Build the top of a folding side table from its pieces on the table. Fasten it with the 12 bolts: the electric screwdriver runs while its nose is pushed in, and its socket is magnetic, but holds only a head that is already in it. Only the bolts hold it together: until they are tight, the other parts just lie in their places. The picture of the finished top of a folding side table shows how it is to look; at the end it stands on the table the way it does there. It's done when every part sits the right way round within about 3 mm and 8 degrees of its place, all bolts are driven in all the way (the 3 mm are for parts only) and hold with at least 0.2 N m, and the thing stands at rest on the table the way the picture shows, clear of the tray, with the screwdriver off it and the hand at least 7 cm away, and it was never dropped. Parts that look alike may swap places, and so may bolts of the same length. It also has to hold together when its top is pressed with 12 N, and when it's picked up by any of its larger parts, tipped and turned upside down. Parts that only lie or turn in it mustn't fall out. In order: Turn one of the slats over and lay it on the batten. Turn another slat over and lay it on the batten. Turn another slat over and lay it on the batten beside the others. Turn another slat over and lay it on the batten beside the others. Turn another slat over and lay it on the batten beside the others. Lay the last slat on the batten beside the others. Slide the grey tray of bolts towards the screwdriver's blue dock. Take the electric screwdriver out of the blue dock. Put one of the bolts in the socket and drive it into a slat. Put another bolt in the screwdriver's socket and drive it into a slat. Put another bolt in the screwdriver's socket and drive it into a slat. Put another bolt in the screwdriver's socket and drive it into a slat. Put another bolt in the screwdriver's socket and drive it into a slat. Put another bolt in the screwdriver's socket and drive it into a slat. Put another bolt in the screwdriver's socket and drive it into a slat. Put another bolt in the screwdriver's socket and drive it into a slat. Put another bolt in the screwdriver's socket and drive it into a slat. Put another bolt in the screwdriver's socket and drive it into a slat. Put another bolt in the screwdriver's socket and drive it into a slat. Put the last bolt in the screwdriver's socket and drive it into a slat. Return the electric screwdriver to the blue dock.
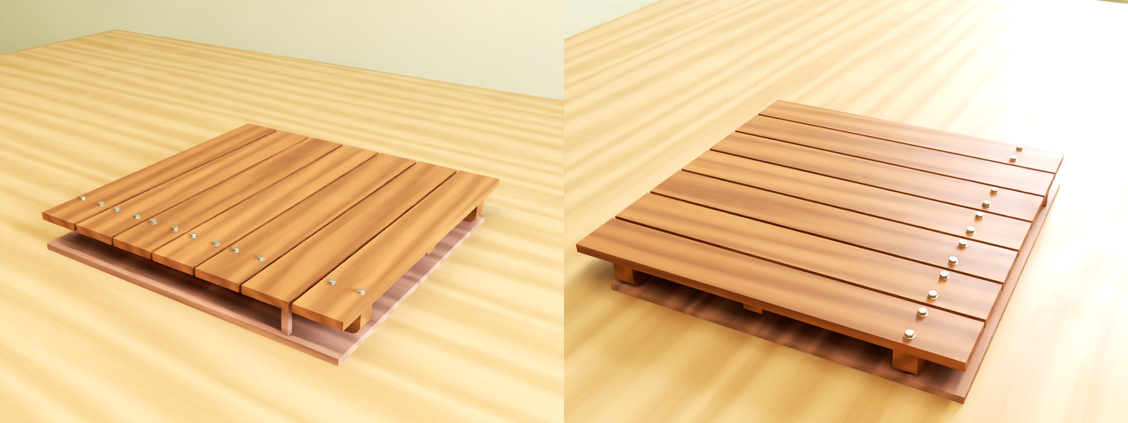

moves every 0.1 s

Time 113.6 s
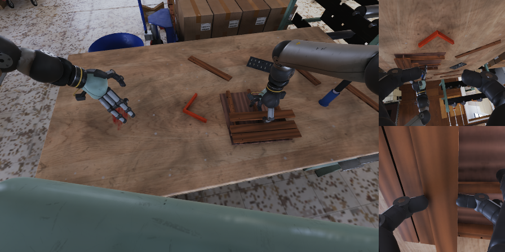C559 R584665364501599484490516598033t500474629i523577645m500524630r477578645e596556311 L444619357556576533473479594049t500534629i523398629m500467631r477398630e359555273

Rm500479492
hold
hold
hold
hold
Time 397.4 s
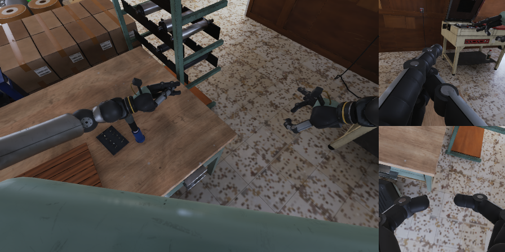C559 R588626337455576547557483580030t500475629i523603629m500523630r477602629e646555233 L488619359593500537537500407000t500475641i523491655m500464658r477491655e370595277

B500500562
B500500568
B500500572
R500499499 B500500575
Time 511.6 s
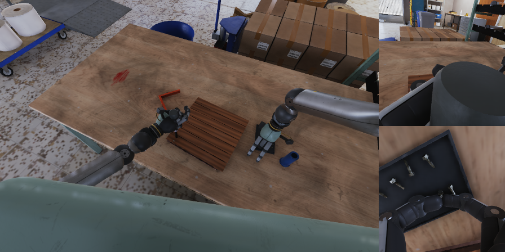C559 R589696342492599491440488421000t500491628i523602630m500507631r477600632e615579294 L498650363574498567567495426000t500497637i523531554m500516578r477534549e395626260

R500500499i500494505r500494505 Li499459467m501472441r501454470
Ri500494505r500493505e500510496 Li499459467m501472441r501454470
Ri500494505r500493505 Li499459467m501472441r501454470
Ri500493505 Li499459467m501472441r501454470
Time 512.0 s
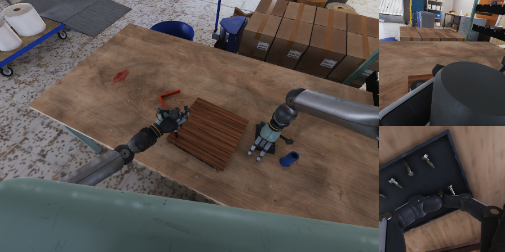C559 R589696342492599491440488421000t500491628i523596635m500506631r477593637e616581292 L498649363574498567567495426000t500497637i523531554m500516578r477534549e395626260

Rr500494504 Li499459467m501472441r501454470
Ri500496503r500494504 Li499459467m501472441r501454470
Ri500495503 Li499459467m501472441r501454470
Li499459467m501472441r501454470
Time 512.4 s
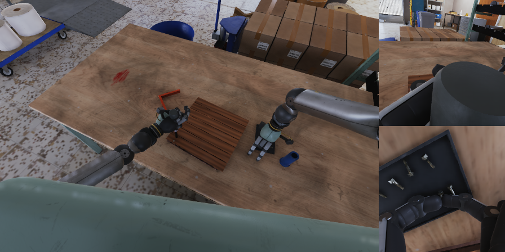C559 R589696342492599491440488421000t500491628i523590639m500506631r477587641e616581293 L498649363574498567567495426000t500497637i523531554m500516578r477534549e395626260

Ri500498501 Li499459467m501472441r501454470
Ri500498501 Li499459467m501472441r501454470
Ri500497501 Li499459467m501472441r501454470
Li499459467m501472441r501454470
Ri500497501 Li499459467m501472441r501454470
Ri500496502 Li499459467m501472441r501454470
Ri500495502 Li499459467m501472441r501454470
Li499459467m501472441r501454470
R500496499 L499503498i499459467m501472441r501454470
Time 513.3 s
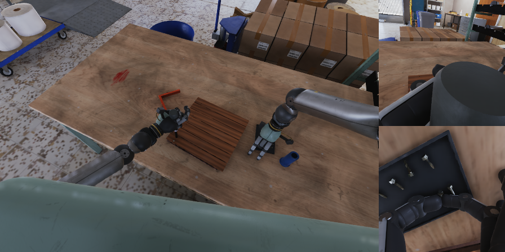C559 R589696342492599491440488421000t500491628i523579644m500506631r477585642e616581293 L498649363574498567567495426000t500497637i523531554m500516578r477534549e395626260

R500491499 L499501498i499459467m501472441r501454470
R500484500m500493496 L500496498i499459467m501472441r501454470
R499478499500501500500 L500491498i499459467m501472441r501454470
R496473500502510503500 L501484499i499459467m501472441r501454470
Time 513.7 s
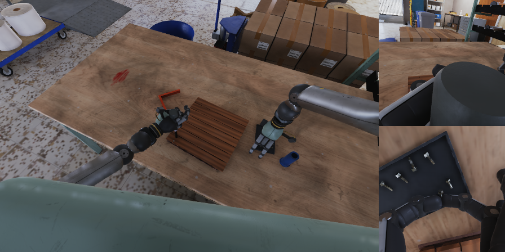C559 R589690342492599491439488421000t500491628i523578645m500506631r477585642e618578291 L498648362574498567567496426000t500497637i523531554m500516578r477534549e394626259

R492471501504520506500 L502476500i499459467m501472441r501454470
R489477501505529509500 L510475500i499459467m501472441r501454470
R487485503505535512500 L518477502i499459467m501472441r501454470
R487489504504537515500 L524480504i499459467m501472441r501454470
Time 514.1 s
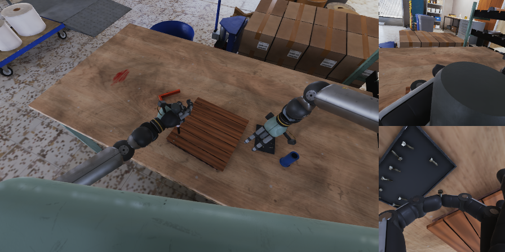C559 R585680344479598504415483450000t500491628i523578645m500506631r477585642e628576281 L502638363574496567567495425000t500497637i523531554m500516578r477534549e395626261

R486490505503538517500 L528483506i499459467m501472441r501454470
R486490505501536519500 L529485505i499459467m501472441r501454470
R485489504499536520500e512505473 L529484505i499459467m501472441r501454470e521507516
R485489503498534522500 L528484505i499459467m501472441r501454470
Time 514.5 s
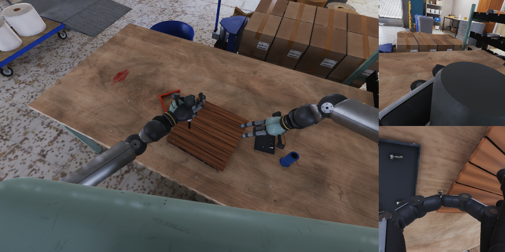C559 R579676346462590520407463495000t500491628i523578645m500506631r477585642e634579268 L513632366574496567567495426000t500497637i523531554m500516578r477534549e404630266

R485489504497533523500 L528484506i499459467m501472441r501454470
R485490504495532525500 L528485505i499459467m501472441r501454470
R485490504494531526500 L528484505i499459467m501472441r501454470
R485490504493529528500 L528484505i499459467m501472441r501454470
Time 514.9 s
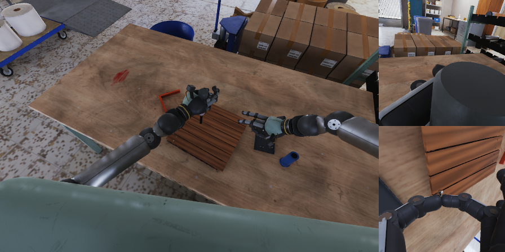C559 R571671349446574539441433544000t500491628i523578645m500506631r477585642e637583257 L527625369574496567567496426000t500497637i523531554m500516578r477534549e414633272

R485490504492527529500 L528484505i499459467m501472441r501454470
R484490503490525531500 L528484505i499459467m501472441r501454470e524501517
R485490504489523532500 L527484505i499459467m501472441r501454470
R485491504489521532500 L526485505i499459467m501472441r501454470
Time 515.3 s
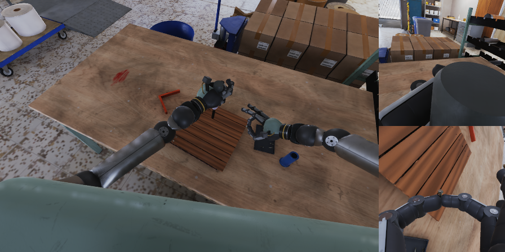C559 R565666352434553553496427568000t500491628i523578645m500506631r477585642e636589250 L540619372574496567567496426000t500497637i523531554m500516578r477534549e425634279

R483491504488520533500e493519492 L526485505i499459467m501472441r501454470
R483490504487517535500 L525486504i499459467m501472441r501454470
R484490505487515536500 L523487504i499459467m501472441r501454470
R484491504487512535500 L520488504i499459467m501472441r501454470
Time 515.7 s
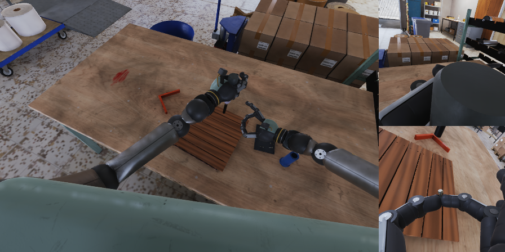C559 R558661354428529563547453575000t500491628i523578645m500505631r477585642e632598246 L551613374574496567567496426000t500497637i523531554m500516578r477534549e436634283

R484491504487510534500 L518489503500500500500i499459467m501472441r501454470
R484492506488507531500 L515491502i499459467m501472441r501454470
R484493507491505526500 L511493501i499459467m501472441r501454470
R484495509494503517500 L507498500i499459467m501472441r501454470
